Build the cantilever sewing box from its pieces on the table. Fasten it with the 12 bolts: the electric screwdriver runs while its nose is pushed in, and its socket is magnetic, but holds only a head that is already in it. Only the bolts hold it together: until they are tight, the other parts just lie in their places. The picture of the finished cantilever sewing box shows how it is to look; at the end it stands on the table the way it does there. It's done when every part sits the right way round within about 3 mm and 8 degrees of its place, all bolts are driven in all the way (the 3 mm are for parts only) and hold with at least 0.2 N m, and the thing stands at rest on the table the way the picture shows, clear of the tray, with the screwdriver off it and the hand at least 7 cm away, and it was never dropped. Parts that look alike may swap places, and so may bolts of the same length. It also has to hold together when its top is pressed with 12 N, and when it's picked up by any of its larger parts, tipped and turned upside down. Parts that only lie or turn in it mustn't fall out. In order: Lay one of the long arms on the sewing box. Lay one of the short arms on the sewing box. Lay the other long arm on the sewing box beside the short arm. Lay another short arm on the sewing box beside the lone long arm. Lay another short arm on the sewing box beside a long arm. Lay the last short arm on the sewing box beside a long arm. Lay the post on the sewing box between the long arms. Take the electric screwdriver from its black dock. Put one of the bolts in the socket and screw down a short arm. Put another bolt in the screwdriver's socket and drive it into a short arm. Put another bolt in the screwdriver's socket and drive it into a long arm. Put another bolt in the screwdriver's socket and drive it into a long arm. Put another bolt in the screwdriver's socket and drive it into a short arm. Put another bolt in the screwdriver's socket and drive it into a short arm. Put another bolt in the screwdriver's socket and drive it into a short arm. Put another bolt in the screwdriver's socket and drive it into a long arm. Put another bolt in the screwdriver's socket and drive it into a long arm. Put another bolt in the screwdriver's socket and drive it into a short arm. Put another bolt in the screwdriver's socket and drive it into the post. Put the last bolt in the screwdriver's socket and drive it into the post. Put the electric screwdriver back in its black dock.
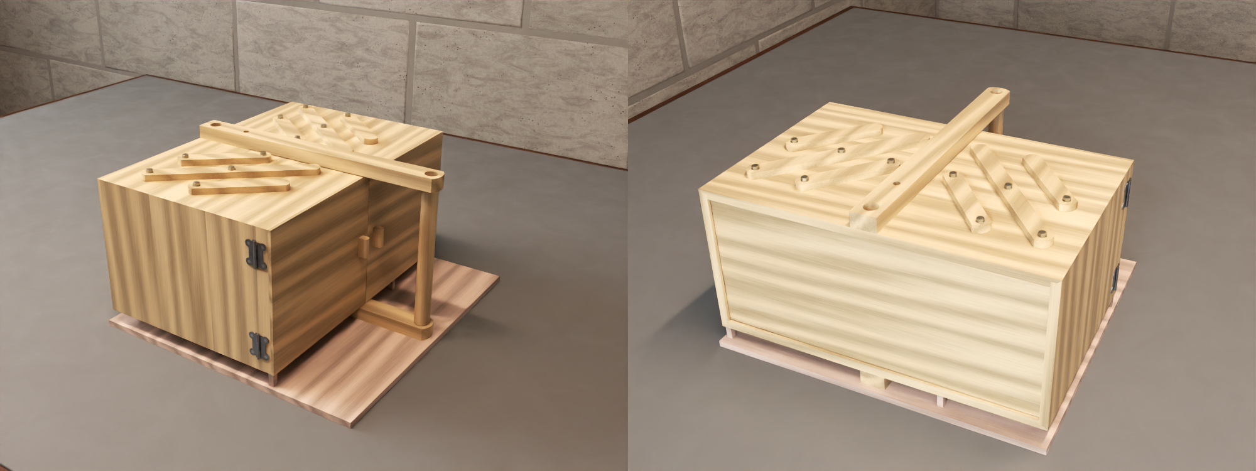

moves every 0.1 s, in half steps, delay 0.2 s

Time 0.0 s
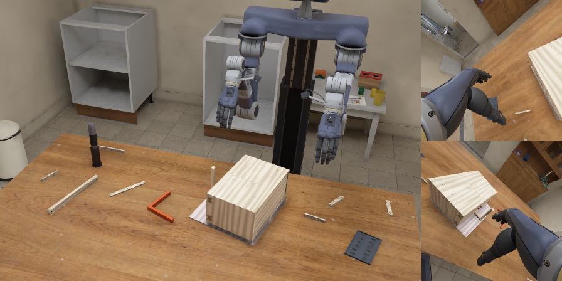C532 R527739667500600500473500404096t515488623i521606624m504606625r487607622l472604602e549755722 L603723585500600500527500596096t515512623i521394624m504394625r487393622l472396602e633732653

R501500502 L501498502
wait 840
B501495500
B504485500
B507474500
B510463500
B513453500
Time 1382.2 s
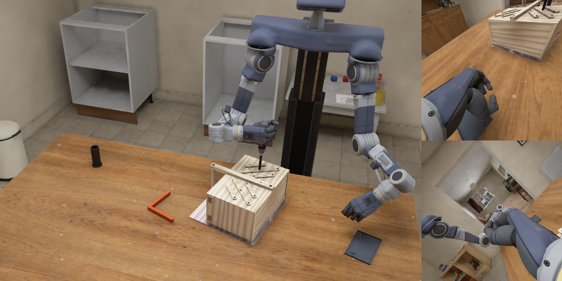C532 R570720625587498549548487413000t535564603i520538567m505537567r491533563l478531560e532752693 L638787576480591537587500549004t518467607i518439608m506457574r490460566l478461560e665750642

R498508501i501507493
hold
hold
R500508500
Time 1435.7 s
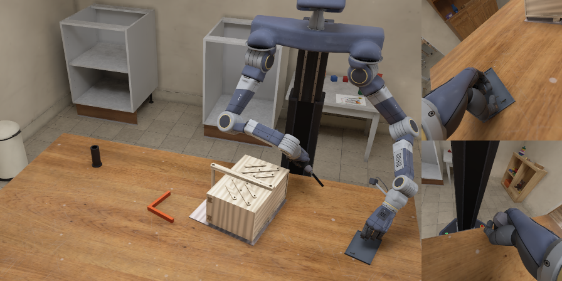C532 R595786654486596526581496559000t535564603i520538567m506537567r491533563l478531560e526744671 L653801562482598509565505576005t517468607i518439608m506457574r490460566l479461559e703735647

L499490505500446500500
L498490504498444501500
L498490504500442500500
L498490504500442500500
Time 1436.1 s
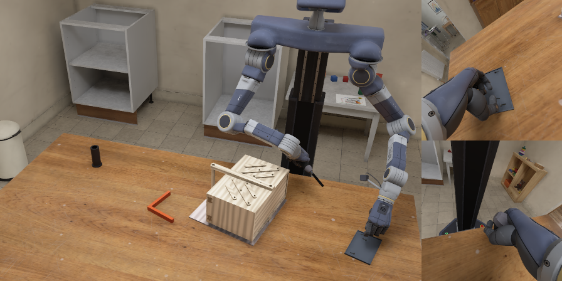C532 R595786654486596526581496559000t535564603i520539567m505537567r491533563l478531560e526744671 L653798562480598500529506596006t518468606i518438608m506457574r490460566l479461559e700741659

L499490503500442500500
L501492502501442497500
L500494504501442497500
Rr498510490 L500494507502442499500
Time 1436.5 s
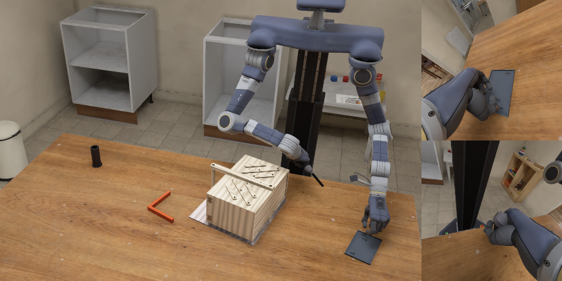C532 R595786654486596526581496559000t535564603i520539567m505537567r491533563l478531560e526744671 L652796562481598491485506599006t518468606i518438608m506457574r490460566l479461559e680752668

Rm500507493 L500494507502442499500
L499496505501442497500e505496465
Rr499510490 L499498505500442500500
Ri500506492l501508487 L499498503500442500500
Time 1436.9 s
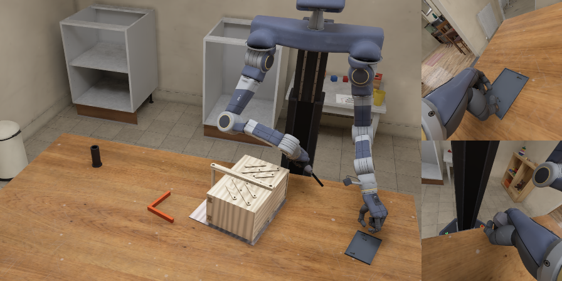C532 R594786654486596526581496559000t535564603i520539567m505537567r490533563l478531560e526744671 L653794562486598485449505586006t518468606i518438608m506457574r490460566l479461559e670755668

L499500503500442500500
L499500503499442498500
L498502504500442500500
L498504504500442500500
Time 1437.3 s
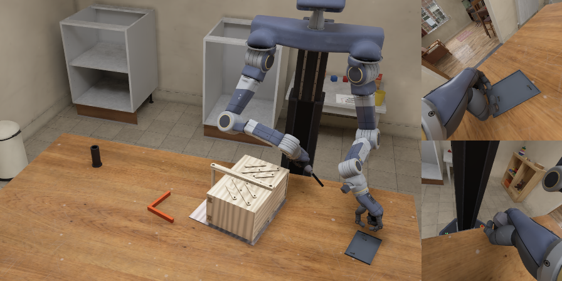C532 R595786654486596526581496559000t535564603i520538567m505537567r491533563l478531560e526744671 L653794562494598481417505555006t518468606i518438608m506457574r490460566l479461559e673752656

L499506503502444499500e481478428
L498506501500446500500
Rl500508487 L498506501500450500500
L498504501501458502500
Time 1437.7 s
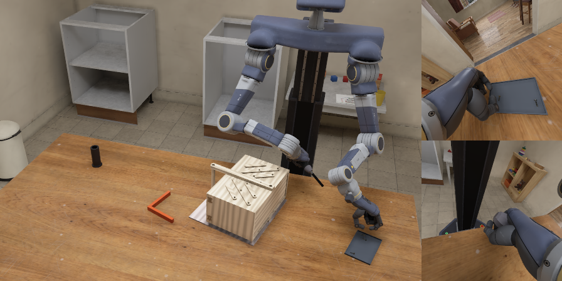C532 R595786654486596526581496559000t535564603i520538567m505537567r491533563l478531560e526744671 L653796563504598480401506509006t518468606i518438608m506457574r490460566l479461559e668747637

L499502503501468502500
Rm500507493 L499502503500478500500
L499500503500488500500
hold
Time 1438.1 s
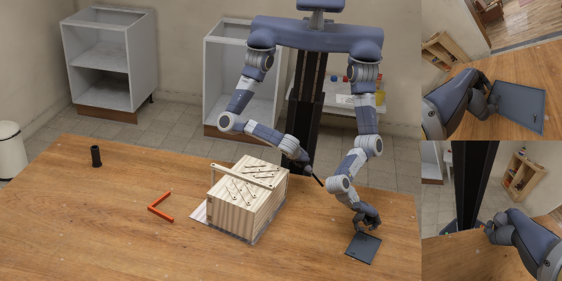C532 R594786654486596526581496559000t535564603i520538567m505537567r491533563l478531560e526744671 L652797563510598483402506479006t518468606i518438608m506457574r490460566l479461559e663744630

hold
Ri501507493
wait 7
Ri501506492
hold
hold
hold
hold
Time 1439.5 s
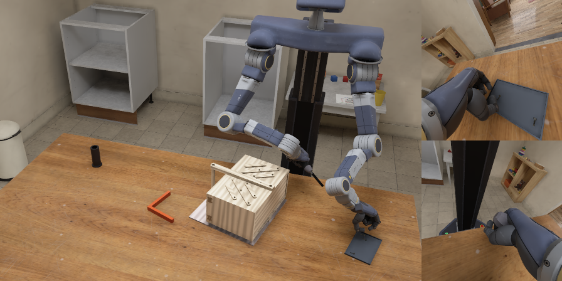C532 R595786654486596526581496559000t535564603i520539567m505537567r491533563l478531560e526744671 L652797563510598483403506476006t518468606i518438608m506457574r490460566l479461559e663744630

Rr499510491
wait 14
Ri500507493r499510490
hold
hold
hold
hold
hold
hold
hold
hold
Ri501506492
hold
hold
hold
hold
hold
Rl501508488
hold
hold
hold
hold
Rl500508488
Lt500499500i500501500
L501504502500498500500t500498500i500502499
L501512502t500495498i501505497m500500498r500500498l500499498
L501522502500496500500t501491496i502508496m500500497r500500497l501500497
L502532503500494500500m500500497r500500497l501500497
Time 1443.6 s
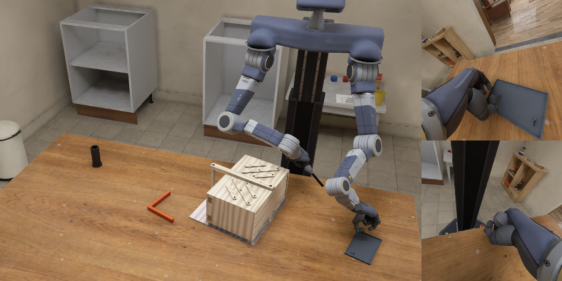C532 R595786654486596526581496559000t535564603i520538567m505537567r491533563l478531561e526744671 L653798563510598483403506475004t518467606i518439607m506457574r490460566l479461559e662744630

L502532503t500503502i499496502m500500502r500500502l500500502
L501528502498498501500r500500502l500500502
L501522502t499506503
L499516503r500500501l500500501
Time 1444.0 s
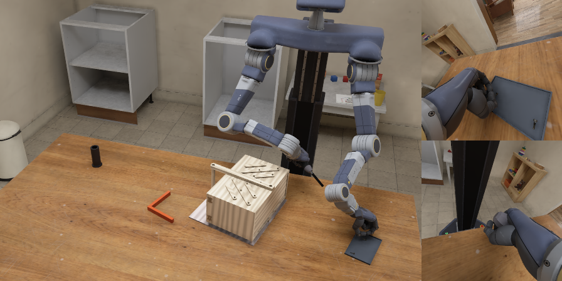C532 R595786654486596526581496559000t535564603i520538567m505537567r491533563l478531561e526744671 L653804563511598484404506472000t518461603i520445605m506457572r490460564l479461557e661744629

Rl500508487 L499510503
L501508502
L500506500
L499506503
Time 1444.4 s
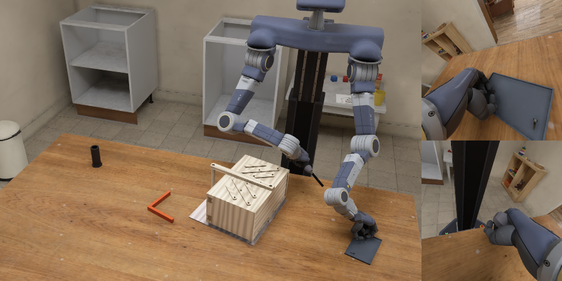C532 R595786654486596526581496559000t535564603i520538567m505537567r491533563l478531561e526744671 L653809563510598483404505472003t518466606i518439607m507457574r490460566l479461560e660744629

hold
Lt500502502
Rr498510491
Lt500503503
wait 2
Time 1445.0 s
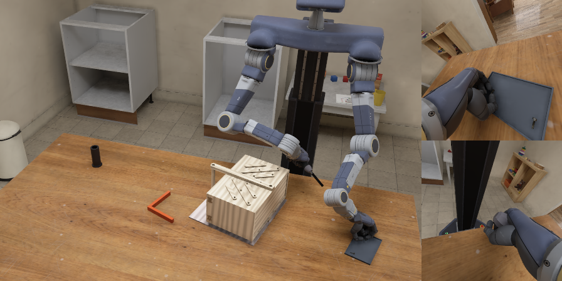C532 R594786654486596526581496559000t535564603i520538567m505537567r490533563l478531561e526744671 L653809563510598483404505472002t518465605i518439607m507457574r490460566l479461560e659744629

Lt500504503
Lt500501502i500502500
Rr499510490 Lt500497501i500504500
hold
Li501504501
L504504502i501504500
Lt500499501i501505500
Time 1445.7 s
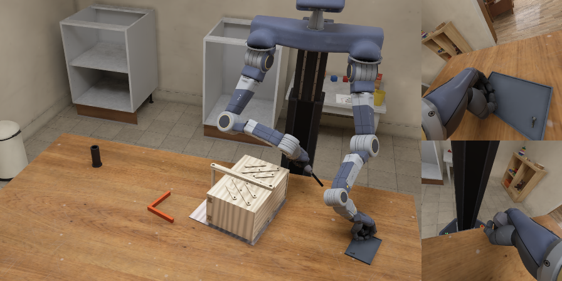C532 R594786654486596526581496559000t535564603i520538567m505537567r491533563l478531561e526744671 L652809563510598483404505472000t518462605i519443608m507457574r490460566l479461560e659744629

Lt500499501i500505500
Lt500498501i500503500
Lt500502501i499500500
Lt500500499i500502499m500500499r500500499l500500499
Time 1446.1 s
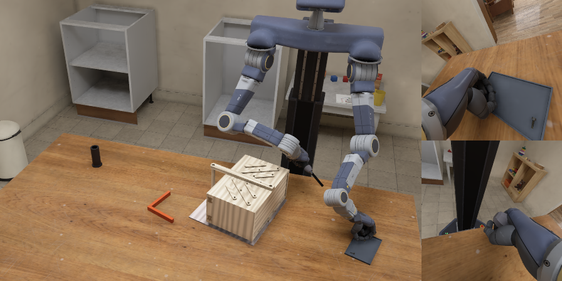C532 R594786654486596526581496559000t535564603i520538567m505537567r491533563l478531561e526744671 L652809562510598483404505472000t518461606i519448608m507457574r490460566l479461560e659744629

Lt500498499i501503498m500500497r500500497l500500497
Ll501500497
Ri501507493 Lm500500497r500500497
Lm500500497r500500497l501499498
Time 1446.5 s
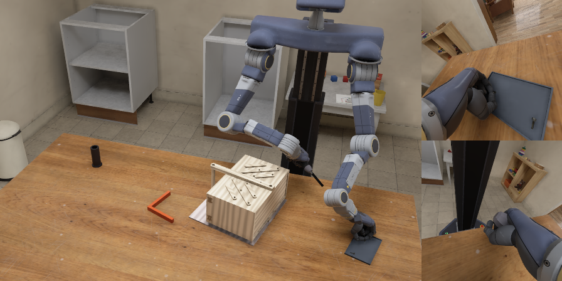C532 R594786654486596526581496559000t535564603i520538567m505537567r491533563l478531561e526744671 L653809562510598483404505472000t518462605i520449607m507457572r490460564l479461557e659744629

Rr499510490 Lm500500497l500500498
Lm500500497r500500497l500500498
Lm500500497l500500498
Lm500500497r500499498l500499498
Lm500499498
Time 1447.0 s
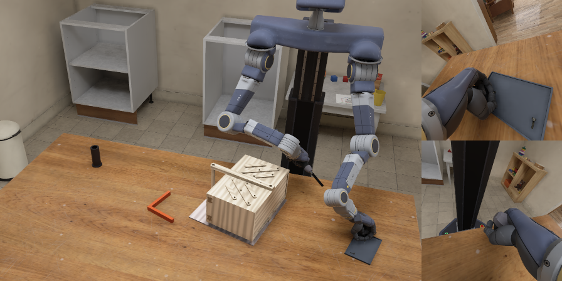C532 R594786654486596526581496559000t535564603i520539567m505537567r491533563l478531561e526744671 L653809562510598483404505472000t518462605i520449607m507457568r491460561l479461555e659744629

Lm500499498r499499499l500499499
Lr499499499l500499499
hold
Lr500499499
Ri500506492
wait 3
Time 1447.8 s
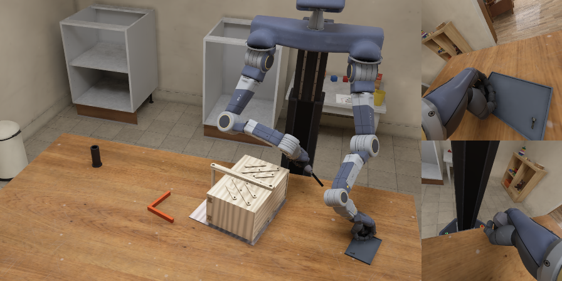C532 R594786654486596526581496559000t535564603i520538567m505537567r491533563l478531560e526744671 L653809562510598483404505472000t518462605i520449607m507456564r490458558l479459552e659744629

hold
hold
hold
hold
hold
Ri501506492
hold
hold
Rl500508486
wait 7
Rl500508487
hold
hold
L502502503
L502500503
Ri501507493 L503494505503500501500t501497499
L501486506505502501500i500503499
L498480508510508506500e512496497
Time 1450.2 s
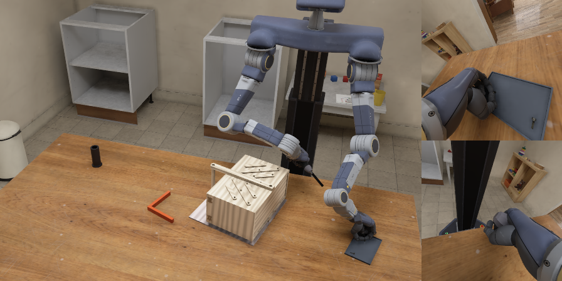C532 R594786654486596526581496559000t535564603i520538567m505537567r491533563l478531560e526744671 L653809563510598483404505472000t518462605i520449607m507456564r490458558l479459552e660744629

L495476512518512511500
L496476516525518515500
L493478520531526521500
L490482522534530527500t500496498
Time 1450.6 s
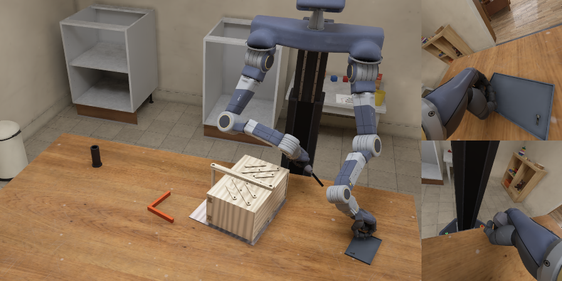C532 R595786654486596526581496559000t535564603i520539567m505537567r491533563l478531560e526744671 L652805565503600494402502479000t518462606i519449608m507456564r490458557l479459552e663744629

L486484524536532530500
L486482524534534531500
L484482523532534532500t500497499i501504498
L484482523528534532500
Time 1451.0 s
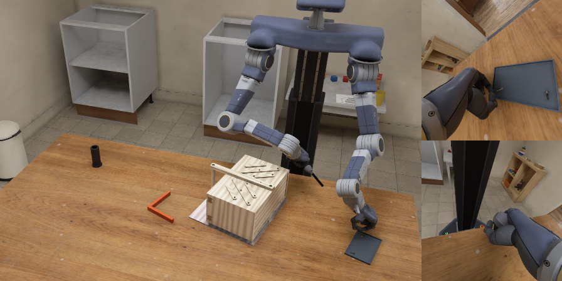C532 R595786654486596526581496559000t535564603i520539567m505537567r491533563l478531560e526744671 L649801571484596521401484501000t518461605i519449608m507456564r490458557l479459552e666744630

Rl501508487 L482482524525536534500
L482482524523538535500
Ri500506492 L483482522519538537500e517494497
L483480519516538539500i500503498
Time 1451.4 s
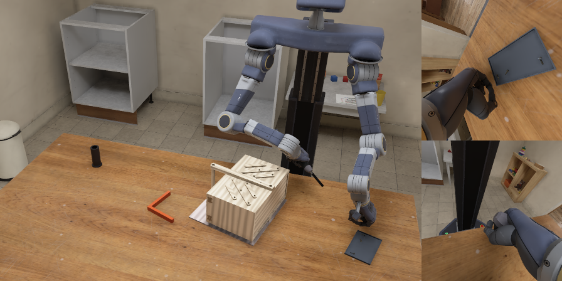C532 R595786654486596526581496559000t535564603i520539567m505537567r491533563l478531560e526744671 L644797577471583547412457521000t518461606i520450608m507456564r490458557l479459552e669743630

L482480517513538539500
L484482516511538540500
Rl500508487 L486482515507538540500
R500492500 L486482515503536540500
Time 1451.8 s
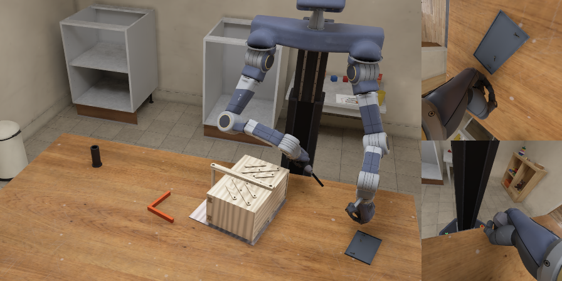C532 R595786654486596526581496559000t535564603i520538567m505537567r491533563l478531560e526744671 L641792581465569564434434535000t518461606i519450608m507456564r490458557l479459552e671743630

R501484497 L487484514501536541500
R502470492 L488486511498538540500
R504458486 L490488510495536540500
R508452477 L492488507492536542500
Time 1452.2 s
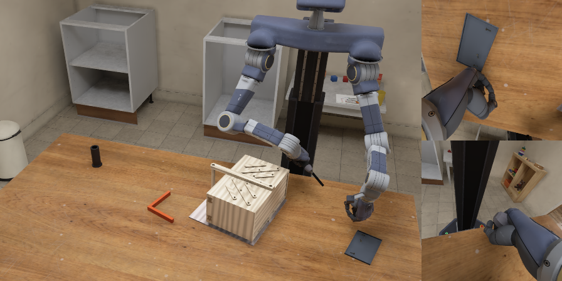C532 R595784653486596526581496559000t535564603i520538567m505537567r491533563l478531560e526743669 L638788584467555577475416548000t518461606i519450608m507456564r490458557l479459552e673743632

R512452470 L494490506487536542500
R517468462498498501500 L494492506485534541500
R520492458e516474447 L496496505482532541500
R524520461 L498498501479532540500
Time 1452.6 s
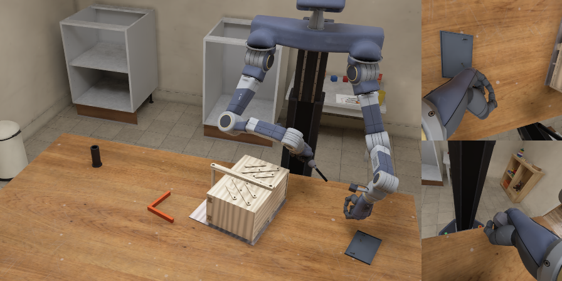C532 R596775648486596526581496559000t535564603i520538567m505537567r491533563l478531560e527740663 L636786585472551582511417555000t518461606i519450608m507456564r490458557l479459552e674744633

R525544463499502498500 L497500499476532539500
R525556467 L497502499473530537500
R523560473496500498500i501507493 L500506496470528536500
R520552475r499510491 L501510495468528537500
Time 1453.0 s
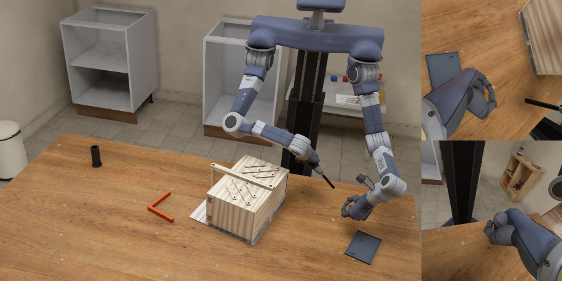C532 R602779639485595526581496559000t535564603i520538567m505537567r491533563l478531560e532737654 L636786585477556580549436559000t518461606i519450608m507456564r490458557l479459552e675745635

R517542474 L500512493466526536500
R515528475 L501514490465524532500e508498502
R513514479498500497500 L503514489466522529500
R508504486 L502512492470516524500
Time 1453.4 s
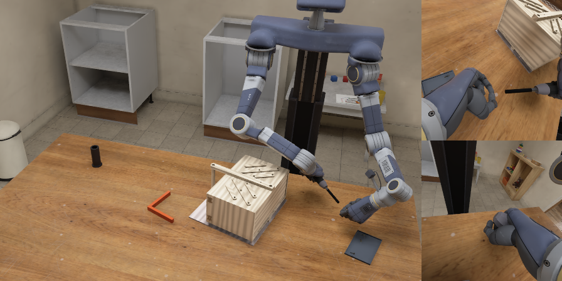C532 R607792631485595526581496559000t535564603i520539567m505537567r491533563l478531560e541735649 L636789582475569568578473557000t518461606i519450608m507456564r490458557l479459552e676746637

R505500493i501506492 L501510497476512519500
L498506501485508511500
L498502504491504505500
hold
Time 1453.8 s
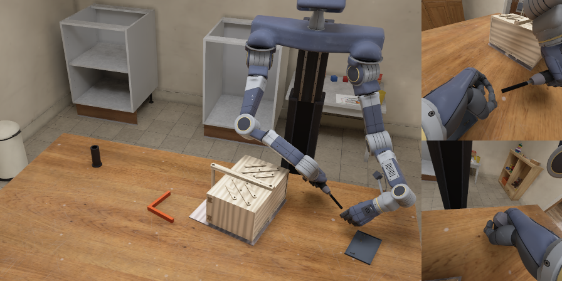C532 R609794628486596526580495559000t535564603i520539567m505537567r491533563l478531560e543734647 L636792580470577557586496550000t518461606i519450608m507456564r490458557l479459552e676746638

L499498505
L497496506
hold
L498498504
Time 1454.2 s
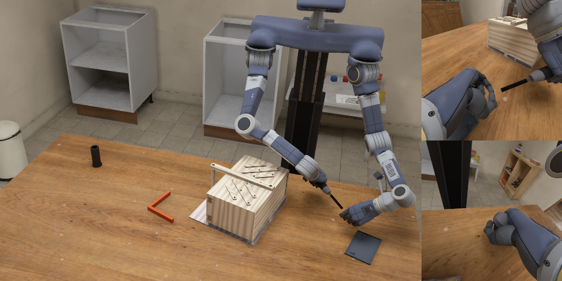C532 R609793628486596526580495559000t535564603i520538567m505537567r491533563l478531560e543734647 L636793580470578555587500549000t518461606i519450608m507456564r490458557l479459552e676746639

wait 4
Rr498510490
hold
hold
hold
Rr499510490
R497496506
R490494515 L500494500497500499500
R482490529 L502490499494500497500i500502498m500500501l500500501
